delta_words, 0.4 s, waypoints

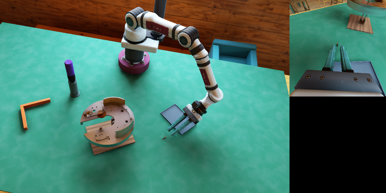R 194 1012 635, -73 50 -46, -54 0 84, 16. Camera 1042, 6 77 63, 100 -7 0

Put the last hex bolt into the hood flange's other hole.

R left 24 down 18 near 18 ccw 2
